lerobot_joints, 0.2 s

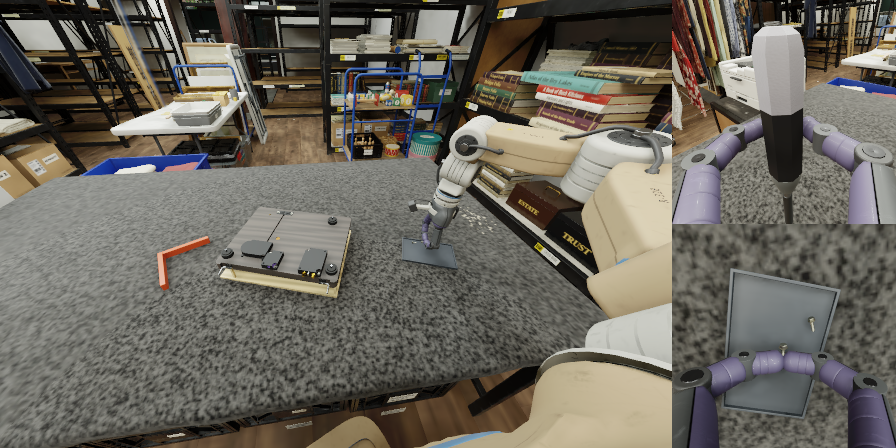R joints 108 63 -108 82 -81 10 141, 409 -487 791, 6 7 -100, 84 -54 1, 0, tips 0 -8 129, 0 6 130. L joints 33 27 15 118 -10 -69 114, 558 516 1057, 90 41 -10, 41 -91 -1, 25, tips 0 20 145, 0 -21 146. Torso joints 366. Base. Head -28 39. Camera 113 -39 1245, 69 -36 -63, -46 -89 0
{"right_j1.pos": 108.2, "right_j2.pos": 63.3, "right_j3.pos": -107.7, "right_j4.pos": 81.7, "right_j5.pos": -81.5, "right_j6.pos": 9.7, "right_j7.pos": 140.9, "right_grip.pos": 0, "right_thumb_x.pos": 0.0, "right_thumb_y.pos": -7.8, "right_thumb_z.pos": 129.4, "right_index_x.pos": 0.0, "right_index_y.pos": 5.9, "right_index_z.pos": 130.2, "left_j1.pos": 32.6, "left_j2.pos": 27.1, "left_j3.pos": 14.5, "left_j4.pos": 118.3, "left_j5.pos": -9.6, "left_j6.pos": -68.7, "left_j7.pos": 113.6, "left_grip.pos": 20, "left_thumb_x.pos": 0.0, "left_thumb_y.pos": 20.4, "left_thumb_z.pos": 145.3, "left_index_x.pos": 0.0, "left_index_y.pos": -21.3, "left_index_z.pos": 145.9, "t1.pos": 365.7, "forward.pos": 0.0, "left.pos": 0.0, "turn_left.pos": 0.0, "pan.pos": -27.6, "tilt.pos": 39.0}

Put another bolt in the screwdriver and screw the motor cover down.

{"right_j1.pos": 103.3, "right_j2.pos": 63.3, "right_j3.pos": -101.9, "right_j4.pos": 80.2, "right_j5.pos": -83.2, "right_j6.pos": 7.7, "right_j7.pos": 139.6, "right_grip.pos": 0, "right_thumb_x.pos": 0.0, "right_thumb_y.pos": -5.2, "right_thumb_z.pos": 128.0, "right_index_x.pos": 0.0, "right_index_y.pos": 2.1, "right_index_z.pos": 128.2, "left_j1.pos": 34.9, "left_j2.pos": 15.7, "left_j3.pos": 18.5, "left_j4.pos": 118.0, "left_j5.pos": 1.6, "left_j6.pos": -68.1, "left_j7.pos": 90.9, "left_grip.pos": 9, "left_thumb_x.pos": 0.0, "left_thumb_y.pos": -9.2, "left_thumb_z.pos": 130.7, "left_index_x.pos": 0.0, "left_index_y.pos": 22.6, "left_index_z.pos": 119.0, "t1.pos": 381.9, "forward.pos": 0.0, "left.pos": 0.0, "turn_left.pos": 0.0, "pan.pos": -27.6, "tilt.pos": 39.0}
